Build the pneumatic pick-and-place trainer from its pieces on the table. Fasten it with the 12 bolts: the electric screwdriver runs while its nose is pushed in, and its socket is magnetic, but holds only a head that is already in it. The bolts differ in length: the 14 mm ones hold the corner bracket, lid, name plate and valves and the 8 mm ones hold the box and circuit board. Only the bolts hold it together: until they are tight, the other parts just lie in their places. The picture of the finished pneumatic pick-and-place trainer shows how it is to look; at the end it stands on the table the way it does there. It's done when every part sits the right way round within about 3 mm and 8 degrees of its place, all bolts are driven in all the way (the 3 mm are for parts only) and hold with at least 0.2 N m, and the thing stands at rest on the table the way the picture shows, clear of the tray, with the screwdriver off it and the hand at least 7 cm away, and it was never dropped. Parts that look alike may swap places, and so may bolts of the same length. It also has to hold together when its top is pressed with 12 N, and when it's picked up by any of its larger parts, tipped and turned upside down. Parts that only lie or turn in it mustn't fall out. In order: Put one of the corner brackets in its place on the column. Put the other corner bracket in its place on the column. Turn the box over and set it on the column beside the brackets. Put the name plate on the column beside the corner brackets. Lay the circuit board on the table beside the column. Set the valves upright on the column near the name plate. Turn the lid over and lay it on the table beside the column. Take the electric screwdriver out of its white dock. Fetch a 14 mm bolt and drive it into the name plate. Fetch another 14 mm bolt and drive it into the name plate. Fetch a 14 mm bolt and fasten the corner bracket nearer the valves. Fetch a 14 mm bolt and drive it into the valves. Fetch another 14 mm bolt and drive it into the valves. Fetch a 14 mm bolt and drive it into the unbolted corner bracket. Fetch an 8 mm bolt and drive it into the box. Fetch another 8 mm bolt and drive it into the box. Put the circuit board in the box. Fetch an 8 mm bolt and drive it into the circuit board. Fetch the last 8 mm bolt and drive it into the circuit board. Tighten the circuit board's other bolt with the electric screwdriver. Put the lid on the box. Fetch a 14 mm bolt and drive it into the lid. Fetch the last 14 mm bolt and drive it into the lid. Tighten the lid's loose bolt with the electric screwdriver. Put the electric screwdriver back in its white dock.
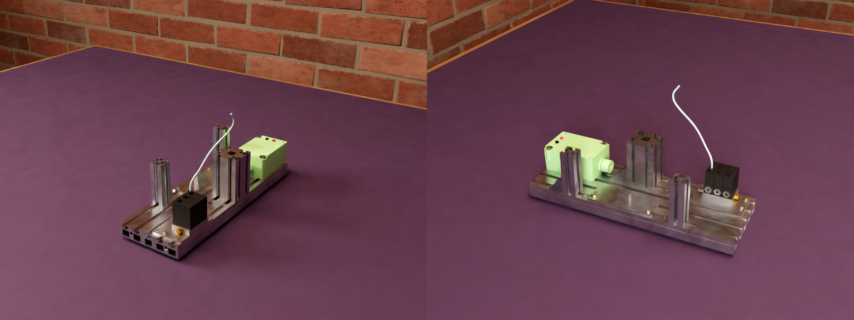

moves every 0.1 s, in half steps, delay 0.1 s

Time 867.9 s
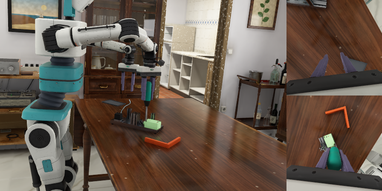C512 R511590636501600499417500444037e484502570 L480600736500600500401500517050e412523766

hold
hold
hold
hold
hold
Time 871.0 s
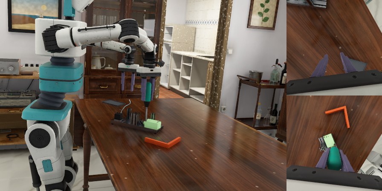C512 R511591636501600500418500443037e484503570 L480600736500600500401500517050e412523766

R500508500
hold
hold
R502508499
hold
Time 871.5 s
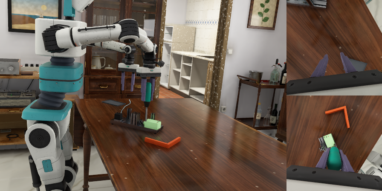C512 R511591636501600500417501444037e484503570 L480600736500600500401500517050e412523766

hold
R500508500
hold
hold
R502508499
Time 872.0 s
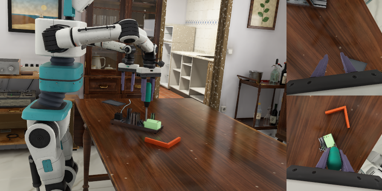C512 R511591636501600500417501444037e484503570 L480600736500600500401500517050e412523766

hold
hold
hold
hold
R500508500500502500500
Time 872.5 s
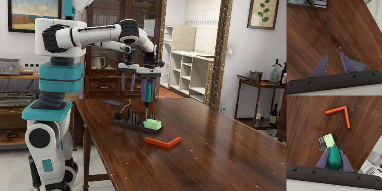C512 R511592636501600500418500443037e484503570 L480600736500600500401500517050e412523766

hold
hold
hold
hold
hold
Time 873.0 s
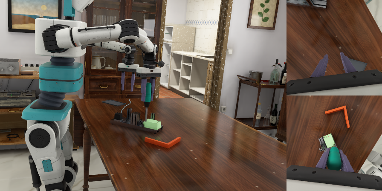C512 R511592636501600500417500444037e484503570 L480600736500600500401500517050e412523766

hold
hold
hold
hold
hold
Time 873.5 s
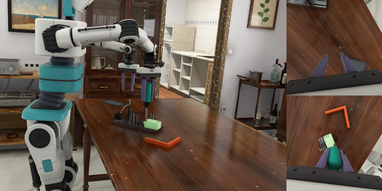C512 R511592636501600500417500444037e484503570 L480600736500600500401500517050e412523766

hold
hold
hold
hold
hold
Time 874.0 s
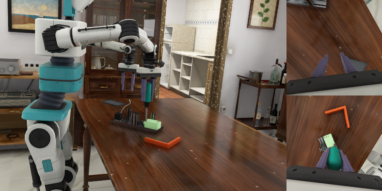C512 R511592636501600500417500444037e484503570 L480600736500600500401500517050e412523766

hold
R500506500
R500498500
R500488500
R503478500
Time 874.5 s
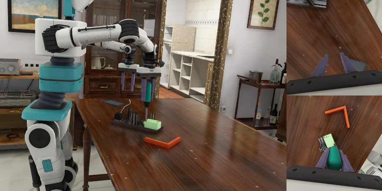C512 R511591636501600500417500444037e484503570 L480600736500600500401500517050e412523766

R508466501
R522470503 L500498500
R538486507
R559496508
R570498510
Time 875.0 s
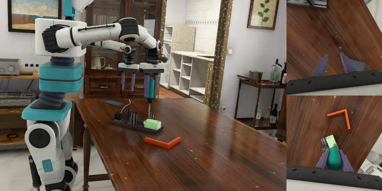C512 R516586637500600500417500444037e484502572 L480600736500600500401500517050e412523766

R560500510
R546502508
R526508505
R511512502
R503508500
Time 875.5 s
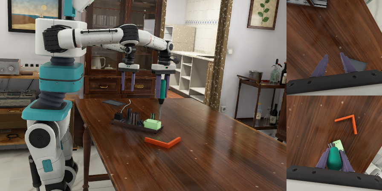C512 R530587639500600500417500444037e484508581 L480600736500600500401500517050e412523766

hold
R500498500
hold
hold
R500498500
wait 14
R500500500
R500502500
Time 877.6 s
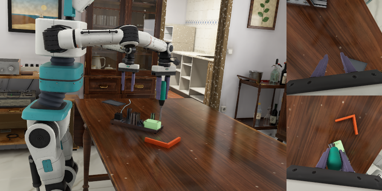C512 R530589639501600500417501444037e484509581 L480600736500600500401500517050e412523766

R500506500
R500506500
R498506501
R500510500
R500510500
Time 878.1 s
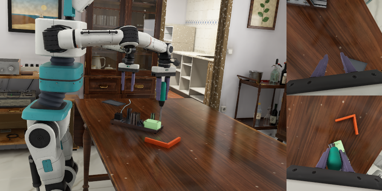C512 R530590639501600500417501444037e484509582 L480600736500600500401500517050e412523766

hold
hold
R500508500
hold
hold
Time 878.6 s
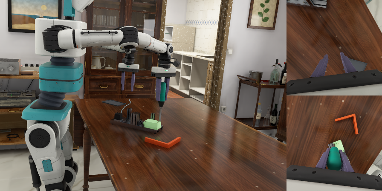C512 R530590639500600500417501444037e484510582 L480600736500600500401500517050e412523766

R500508500
hold
R500506500
R500510500
R502510499
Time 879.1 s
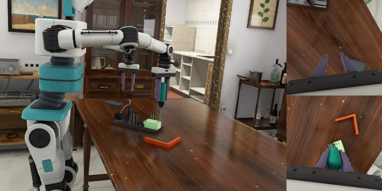C512 R530591639501600500417500444037e484510582 L480600736500600500401500517050e412523766

hold
R500508500
hold
hold
hold
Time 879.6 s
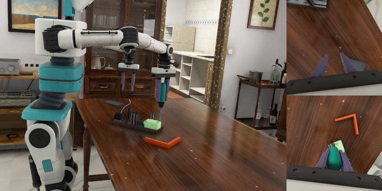C512 R530591639501600500417500444037e484510582 L480600736500600500401500517050e412523766

R500508500
hold
hold
R502510499
hold
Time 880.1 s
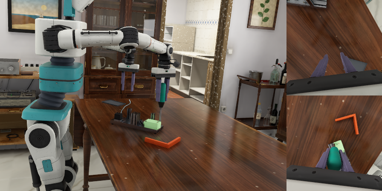C512 R530591639501600500417500444037e484510582 L480600736500600500401500517050e412523766

hold
hold
hold
hold
hold
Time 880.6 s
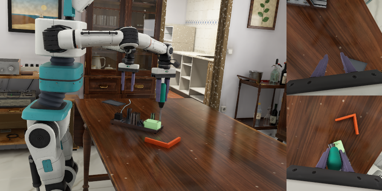C512 R530591639500600500417500444037e484510582 L480600736500600500401500517050e412523766

hold
R500510500
hold
hold
hold
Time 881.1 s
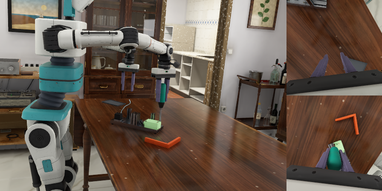C512 R530592639501600500417500444037e484510582 L480600736500600500401500517050e412523766

hold
hold
hold
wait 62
R502504499
R502496499
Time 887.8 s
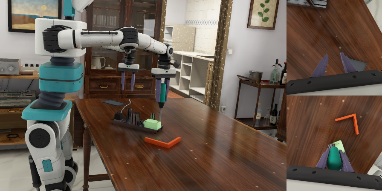C512 R530591639501600500417500444037e484510582 L480600736500600500401500517050e412523766

R500480500
R500462500
R500442500
R499438498
R500450500
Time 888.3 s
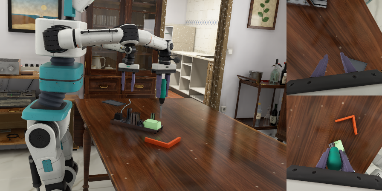C512 R530584639501600500417501444037e484506581 L480600736500600500401500517050e412523766

R500466500
R500480500
hold
hold
hold
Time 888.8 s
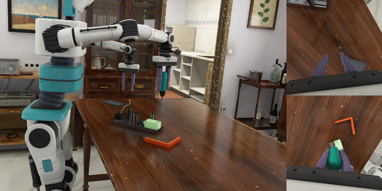C512 R530576639501600500417501444037e483503581 L480600736500600500401500517050e412523766

hold
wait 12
R498498497 L500494500
R493496488 L500482500
R485496471e501482462 L500462500
R475496451 L500438500
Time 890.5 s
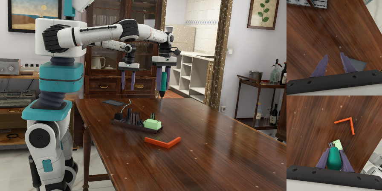C512 R529576637501600500417501444037e483502579 L480597736500600500401500517050e412523766

R466496433 L502420499
R459494420 L499414498
R457494414 L499426498
R455492411 L499450498
R459492416e472482413 L500474500
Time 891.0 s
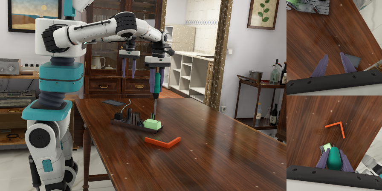C512 R519575617502600500417501444037e481496556 L480577736500600500401500517050e412519766

R463492425 L500490500
R470494440
R480496460
R489498478
R496498491
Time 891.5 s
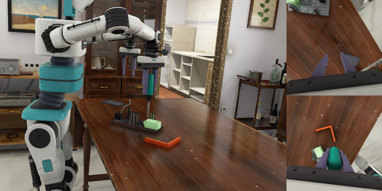C512 R511574600501600500417501444037e475494537 L480575736500600500401500517050e413519766

hold
hold
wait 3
R499498498 B497500496
R496498491500502500500 L508500494500502500500 B491500487
R492496476500506500500 L519498483500506500500 B482500474
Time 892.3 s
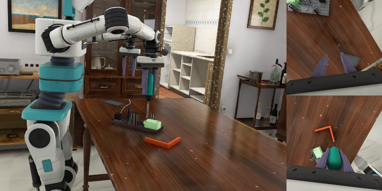C512 R511575599501600500417500444037e473494536 L480575736500600500402499517050e413519766

R488496461502508499500 L530496470500508500500 B473501461
R483496455502510499500 L533496460502510499500e548496486 B464502450
R483496458500510500500 L531498461502510499500 B458502441
R482496463498510501500 L523498465499510498500 B453503434
R481496469498508501500 L519500468499508498500 B450503429
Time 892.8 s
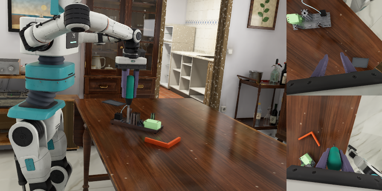C512 R484575572501600500406501465037e436494516 L487575711499600501408499540050e429519756

R485496476499506498500 L513500475500506500500 B448504426
R489496486 L508500481500504500500 B448504426
R494498495 B449503428
R500498503 L501500504 B453503432
R507498510 L497500512499498498500 B457503438
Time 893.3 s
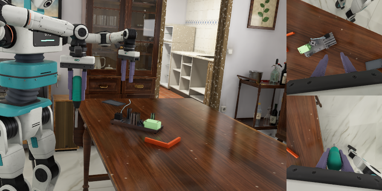C512 R427574544501600500400501500037e358495508 L478575674499600501428499569050e439520735

R518498517500496503500 L497502522499496498500 B463502447
R526496521500492503500 L497502532500494500500 B470501457
R530498523500492500500e531492517 L496500541500492500500 B479501469
R535500526500492500500 L494502548500490500500 B488500482
R540498530500490500500 L494502552500490500500 B497500493
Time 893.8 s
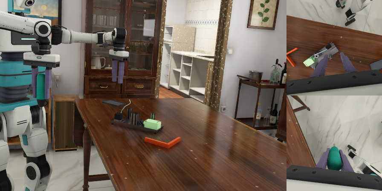C512 R402574543500600500401500512037e334494516 L467574666500600501437500577050e436520733

R535498526500490500500 L494500545500490500500 B507500494
R520498513 L497502522 B519500487
R499498496 L501502494501500502500 B530499478
R487500482502504499500 L506502475501506502500 B540499470
R481500482502508499500 L507500470501506502500 B548498463
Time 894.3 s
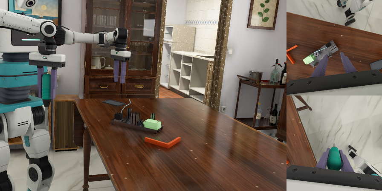C512 R408574541500600499401501510037e340494515 L473575665501600500436500577050e441519731

R479500486500508500500 L505500471501506502500 B555498458
R482500489 L505500474500506500500 B561497455
R487498492501504502500 L503500480e509494486 B564497453
R491498494 L502500486500502500500 B565497451
R492498496 L501500492500502500500 B564497452
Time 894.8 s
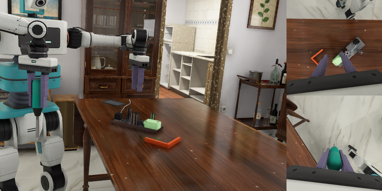C512 R410574508501600499405501531037e337494495 L499575615500600500454499589050e481519687

L499500498 B561497454
R502498503 L499500506 B556498458
R508496507498498501500 L500498513499498498500 B549499463
R513496508498496501500 L502498519499496498500 B540499469
R518496507500496500500 L501498524500494500500 B530499476
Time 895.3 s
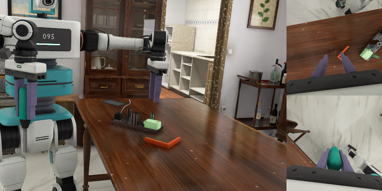C512 R412575475500600499412500548037e339494474 L519575564500600501470499595050e515519636

R519496505499494498500 L501498527500494500500 B520499485
R524494509499494498500e524492502 L503498533499494498500 B509500494
R530494510499494498500 L506500538499492498500 B502500502
R530494513497492500500 L507500540498492501500 B501500509
R530498510498492501500 L507500535498494501500 B503500517
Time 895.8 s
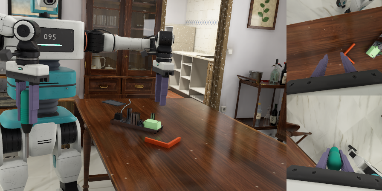C512 R418574469500600500411501547037e344494470 L523575560501600501468500595050e517519634

R530500507500494500500 L507500532500494500500 B505500525
R530498510502492499500 L505500534501492502500 B507500533
R528496511500492500500 L502500536501492502500 B509501540
R527498512500494500500 L501500534500494500500 B510501546
R525498513500494500500 L501500532500494500500 B510500553
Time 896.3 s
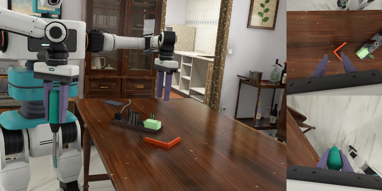C512 R440574474500600500405500530037e367494466 L527574582500600501452499588050e509518654

R521496511499494498500 L499500528500494500500 B511500559
R518496511499494498500 L495500526500494500500 B512501564
R518498514500494500500 L495500524500494500500 B513501568
R515498514500496500500 L497500522 B514501572
R511498512499496498500 L495500519501496502500 B514501576
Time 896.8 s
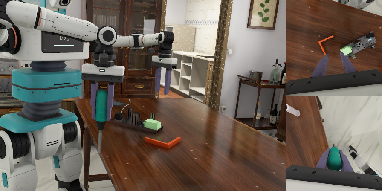C512 R474574489500600500400500501037e405495463 L527575618500600500429500571050e489517681

R510498510 L492500516 B515501579
R508496511500498500500 L492500513500498500500 B515501581
R506496508500498500500 L496500511500498500500 B515501581
R504498505 L496500508 B515501582
B516501582
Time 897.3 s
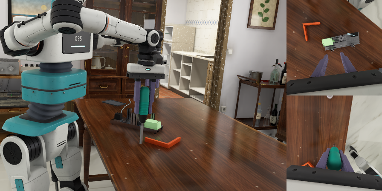C512 R507574517501600500405500469037e450495471 L515575656500600500410500544050e458517703

B516501580
R499498498 L502500499 B515501578
R496496495 L504500495 B514501576
R495496494 L505500494 B513501573
R497498490500502500500 L508500494500502500500 B513501568
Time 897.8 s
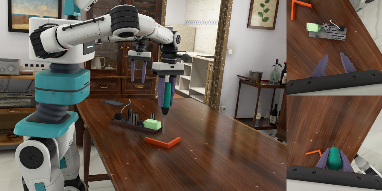C512 R528574550501600500419501442037e488495489 L494575685499600500401499514050e425517713

R498498487500504500500 L512500493500504500500 B512501563
R499496483500504500500 L517500489500504500500 B511501558
R498496481500504500500e494492485 L517498489500504500500 B510501553
R497498480500506500500 L519498488500504500500 B509500547
R499498478500506500500 L523500487500506500500 B508500540
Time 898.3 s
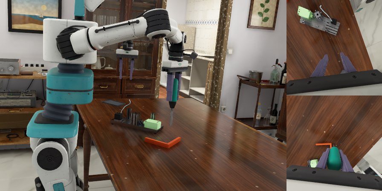C512 R538574576501600500433500426037e512494508 L476575702499600500400499494050e403517715

R502498473500506500500 L526500488502506499500 B506500532
R501498472501506502500 L528500487502506499500 B504500524
R500496470500506500500 L528500487500506500500 B503500517
R501496472500506500500 L530498487500508500500 B502500510
R502498473500506500500 L530500487500508500500
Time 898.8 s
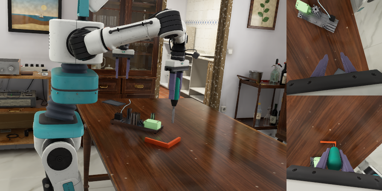C512 R540574584501600500437500422037e521494513 L472575706500600500401500488050e398518715

R501498474500506500500 L526500488500506500500
R498498481500504500500 L518498491
R499498488500504500500 L511498494500502500500
hold
hold
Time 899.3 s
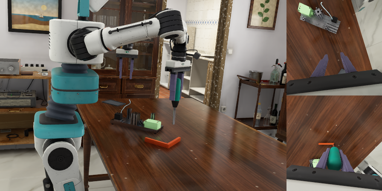C512 R541575579501600500433501425037e521494508 L478574703499600500400499492050e405519716

hold
hold
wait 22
R500498497
R500498490500504500500
R500496477500510500500
